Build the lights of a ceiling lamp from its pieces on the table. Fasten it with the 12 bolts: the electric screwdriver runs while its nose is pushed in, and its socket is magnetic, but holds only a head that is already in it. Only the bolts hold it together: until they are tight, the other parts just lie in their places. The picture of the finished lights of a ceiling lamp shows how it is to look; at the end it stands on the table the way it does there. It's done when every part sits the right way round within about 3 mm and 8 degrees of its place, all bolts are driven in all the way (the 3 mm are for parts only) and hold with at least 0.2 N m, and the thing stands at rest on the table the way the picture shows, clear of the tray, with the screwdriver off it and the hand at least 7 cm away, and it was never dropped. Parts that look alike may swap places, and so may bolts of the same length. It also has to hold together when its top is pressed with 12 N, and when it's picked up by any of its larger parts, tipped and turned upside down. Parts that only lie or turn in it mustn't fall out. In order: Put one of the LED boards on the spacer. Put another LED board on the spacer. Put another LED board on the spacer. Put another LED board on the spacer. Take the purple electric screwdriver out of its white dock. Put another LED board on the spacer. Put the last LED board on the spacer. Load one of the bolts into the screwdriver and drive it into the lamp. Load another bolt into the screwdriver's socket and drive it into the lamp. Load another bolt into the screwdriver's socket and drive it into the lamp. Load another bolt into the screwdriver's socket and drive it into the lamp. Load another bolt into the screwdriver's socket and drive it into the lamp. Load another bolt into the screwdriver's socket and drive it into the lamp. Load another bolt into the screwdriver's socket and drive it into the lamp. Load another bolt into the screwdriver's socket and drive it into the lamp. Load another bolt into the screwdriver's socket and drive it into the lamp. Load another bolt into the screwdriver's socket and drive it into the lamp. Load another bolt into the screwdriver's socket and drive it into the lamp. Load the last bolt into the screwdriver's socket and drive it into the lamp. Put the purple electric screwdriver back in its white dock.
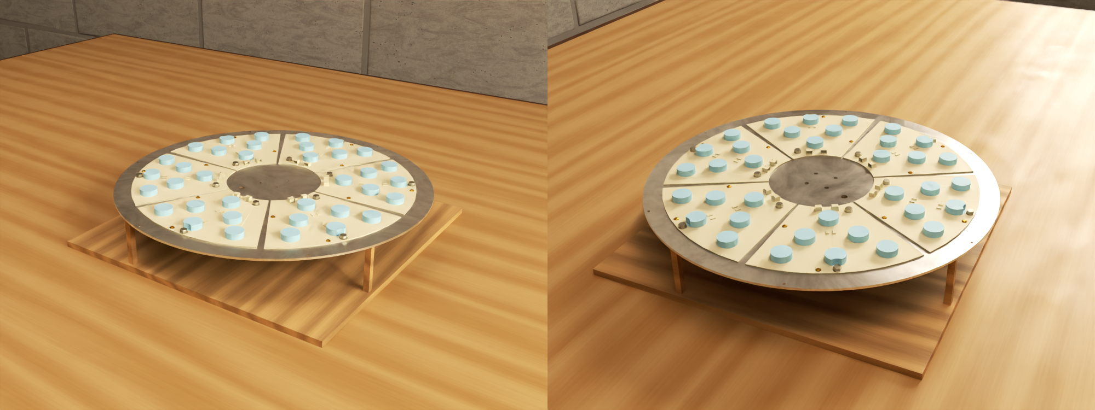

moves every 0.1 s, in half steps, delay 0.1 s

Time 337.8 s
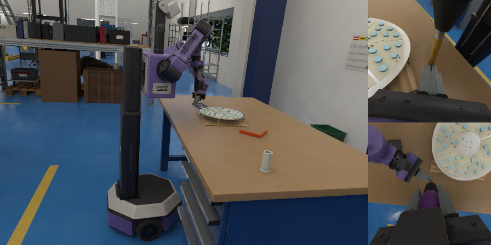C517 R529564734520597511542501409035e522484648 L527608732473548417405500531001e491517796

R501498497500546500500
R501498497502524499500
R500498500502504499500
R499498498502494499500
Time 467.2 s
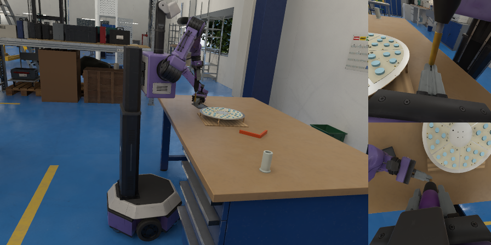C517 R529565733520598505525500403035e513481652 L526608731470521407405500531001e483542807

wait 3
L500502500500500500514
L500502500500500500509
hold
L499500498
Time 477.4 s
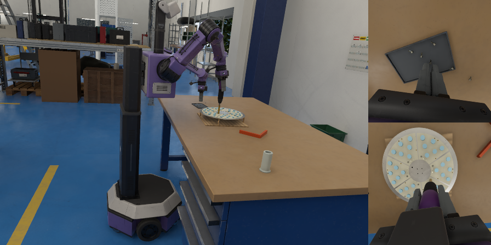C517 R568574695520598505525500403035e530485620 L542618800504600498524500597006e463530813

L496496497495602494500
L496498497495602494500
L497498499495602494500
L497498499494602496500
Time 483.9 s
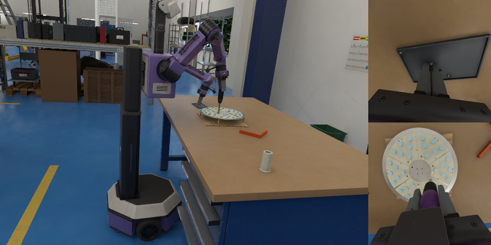C517 R568574695520598505525500403035e529485620 L538626801474597500499500400006e475540811

hold
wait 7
L500502500500500500494
hold
hold
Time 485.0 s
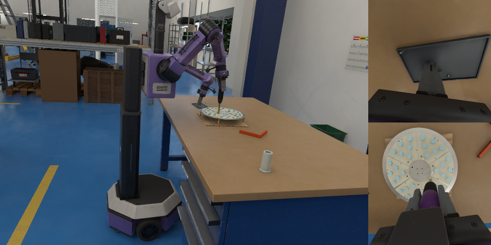C517 R568574695520598505525500403035e529485620 L538626801474597500499500400002e475540811

hold
hold
hold
hold
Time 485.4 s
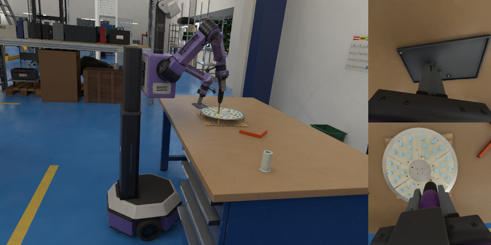C517 R568574695520598505525500403035e529485620 L538626801474597500499500400002e475540811

hold
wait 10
R500502500 L500496500
R500506500 L500486500
R500510500 L500464500500498500500
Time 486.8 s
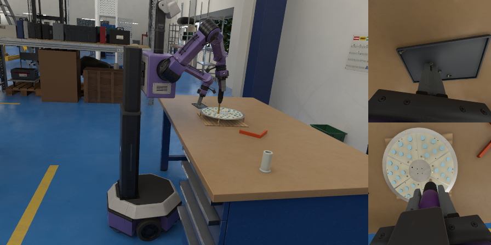C517 R568574695520598505525500403035e529485620 L538626801474597500499500400002e475540811

R500514500 L502438495501492497500
L502428486501474493500
R500512500 L500436469503450483500
L500456455504426478500e447486515
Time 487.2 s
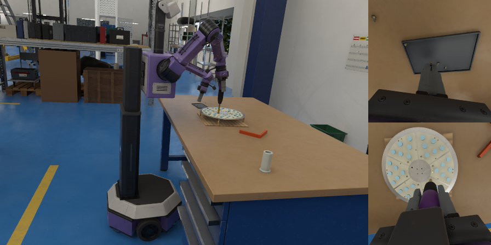C517 R568574695520598505525500403035e530485621 L538617799478597498509500400002e471536812

L499476449507412474500
L501488448511404472500
L503496449513404473500
R500508500 L503498452518402473500
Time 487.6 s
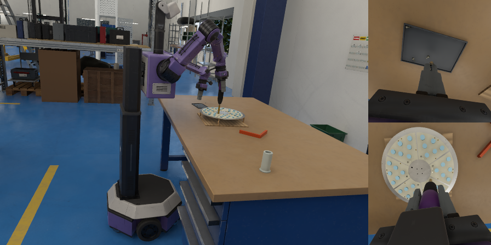C517 R568575695520598505525500403035e530486621 L538614793491600496548501412002e465535813

L500500451520402477500e486494503
R500508500 L497500454523402479500
L495500455525402483500
L495498458529404486500
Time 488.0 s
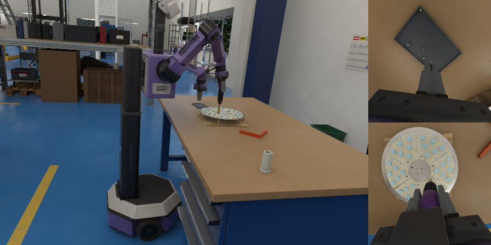C517 R568575695520598505525500403035e530486621 L538614786503600506584501446002e462534814

R500508500 L494498456530402489500
L491498455530402494500e580460469
R499508498 L487498457530402498500
Re507506496 L485496456532402502500
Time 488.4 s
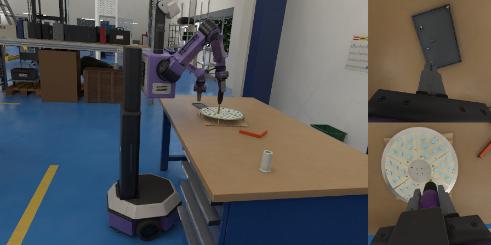C517 R568575695520598505525500403035e530485621 L536613779499597524600501500002e473528810

R500510500 L483496457532402506500
L482496455532400511500
L479496454530400514500e596458418
R501508497 L478496451527400518500
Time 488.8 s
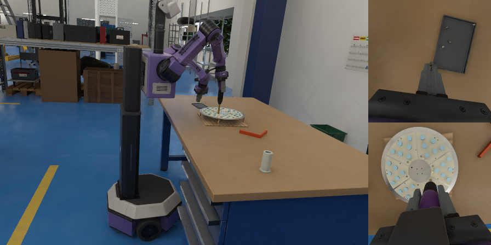C517 R567575695520598505525500403035e530486621 L533613773483593534590501543002e485522803

L478496448524402521500
L480494443521402523500e568486426
L481494440518402527500
L482494437514402529500
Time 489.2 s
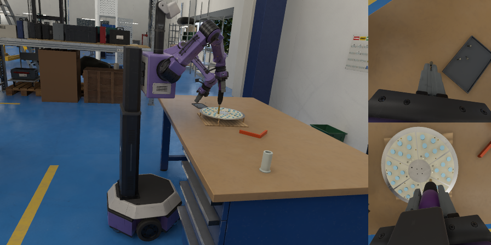C517 R568575695520598505525500403035e530486620 L529612764453584527552501586002e500517788

L483494435511402530500e538512459
L485494434506402530500
L486494431503402532500
L489494429498402532500e505524506
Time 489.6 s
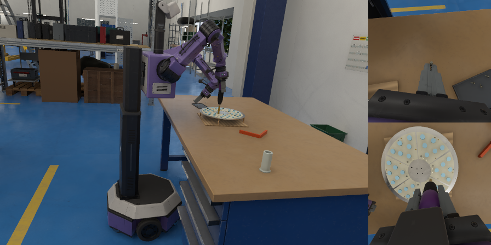C517 R568575695520598505525500403036e530486620 L527611755435575506510501600002e504518783

L492494430494402532500
L495492431488402530500
L495492433486402530500
L499492436484408526500
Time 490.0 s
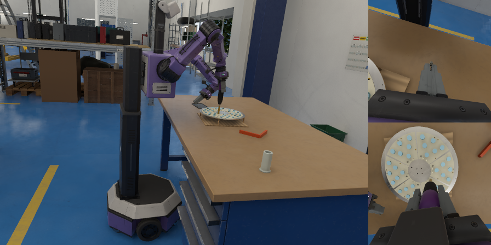C517 R568575695520598505525500403036e530486620 L525610744430564469460501592002e505522784

L502492441484416521500e455520558
L503494449484428517500
L504496458484440513500
L503498470488456508500
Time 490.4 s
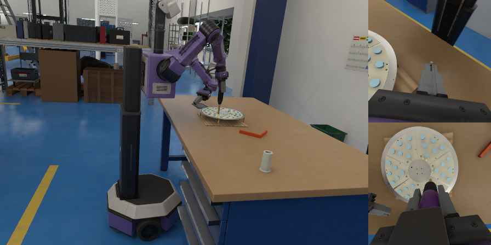C517 R568575695520598505525500403036e530486620 L526609735443553436425500567002e499524792

hold
L503500492
L503500496498496501500
L502500499
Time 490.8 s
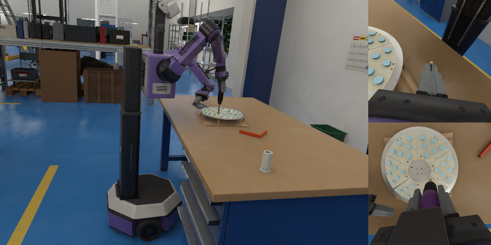C517 R567575695520598505525500403036e530486620 L526608732452548427416501555002e495526796

hold
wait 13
R502488499
R502446499
R497412504500496500500
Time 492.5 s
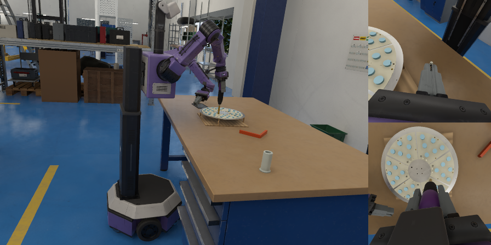C517 R568575695519598505525500403036e530486620 L526608732452548426416501555002e495526796

R487394513500488500500
R465406533500472500500e484486490
R443438556500452500500
R428468574500434500500
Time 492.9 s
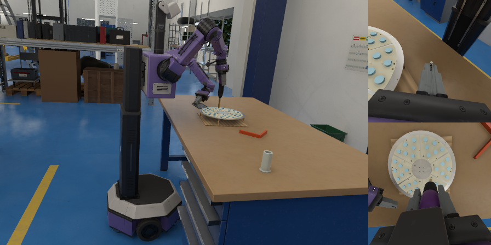C517 R566563696519598506530500404036e526483618 L526608732452548426416501555002e495526796

R418488586500424500500
R411496590500420500500e524516535
R408498589500420500500
R405498588500420500500
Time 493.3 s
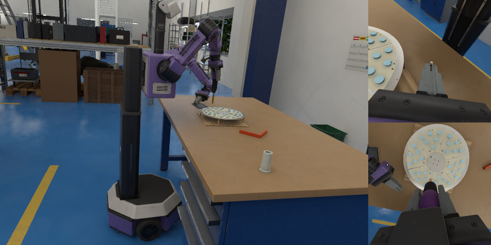C517 R555559708516598512561499421036e528484622 L527608732452548426416501555002e495526796

R406498585501420502500
R406498585501420502500e525526555
R408498584501420502500
R414502579502424499500
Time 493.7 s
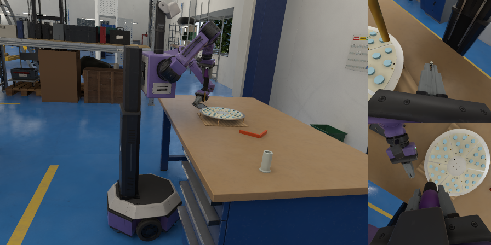C517 R539559723509598517590500457036e533488632 L526608732452548426416501555002e495526796

R425510569502434499500
R441518552502450499500
R464520531
R481516516501484502500
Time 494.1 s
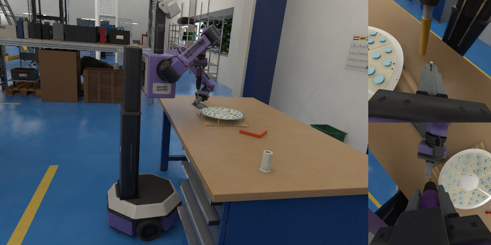C517 R528561732503598519599499486036e534491639 L526608732452548426416501555002e495526796

R494512505
L500498500
L500498500
hold
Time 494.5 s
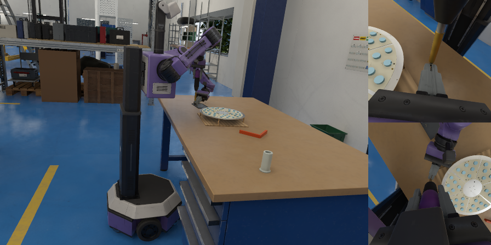C517 R526563734501598520600500493036e535493641 L526608732452548426416501555002e495526796

hold
hold
R499498498
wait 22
R498498501
R498500501
R499502503
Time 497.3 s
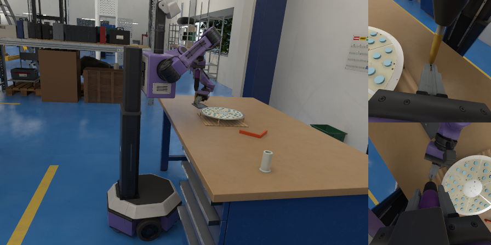C517 R526563734501598520600500493036e535493641 L526608732452548426416501555002e495526796

R499502503
R498502501
R498502501e505506502
R498502501500508500500
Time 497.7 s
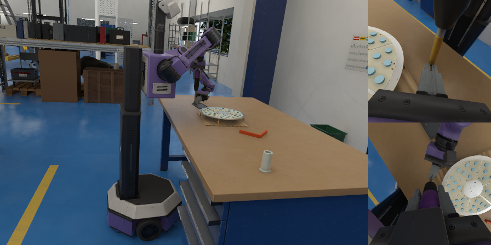C517 R526564735501598520600500493036e535493642 L526608732452548426416501555002e495526796

R499502503500522500500
R501502502500538500500
R499502498502550499500
R498500496502554499500
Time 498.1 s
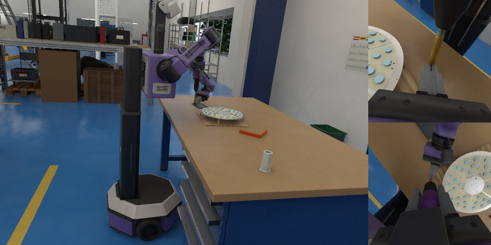C517 R526564735504598519598500479036e533491643 L526608732452548427416500555002e495526796

R501500493502556499500e465470506
R504500494500556500500
R506500495501556502500
R508500498501556502500
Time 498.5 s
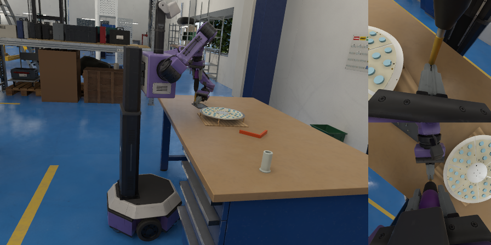C517 R527564734510598518587500451036e527486644 L526608732452548427416501555001e495526796

R505500502500556500500
R501500502500556500500
R498500501499556498500e456482524
R497500499500556500500
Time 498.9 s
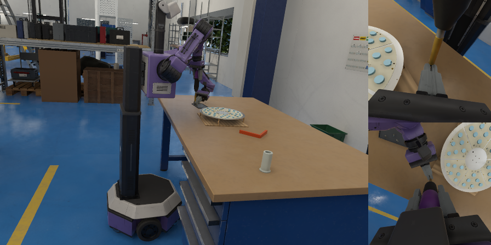C517 R528564734514598513570500428036e521483647 L526608732452548427416501555002e495526796

R498500496500556500500
R502500495502556499500
R502500495502556499500
R500500496500556500500e471492519
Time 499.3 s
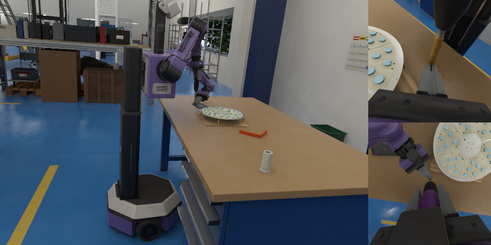C517 R528564734518598509549499413036e516481649 L526608732452548426416501555001e495526796

R501498497501556502500e487500518
R501498497500546500500
R501500497501524502500
R499500498500504500500
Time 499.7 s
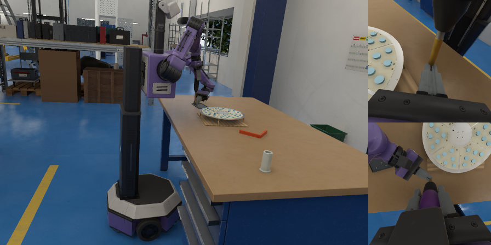C517 R529565733520598504524499403036e512480652 L526608732452548426416501555002e495526796

R499498498500494500500
hold
hold
hold
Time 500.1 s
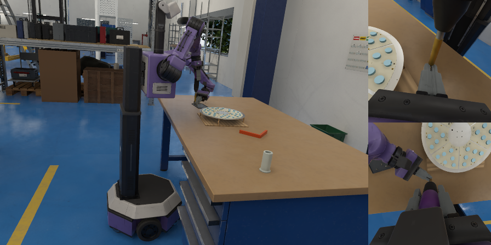C517 R529565733520598504525499403036e512481652 L526608732452548426416501555002e495526796

hold
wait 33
L499500498500500500514
L499500498500500500509
hold
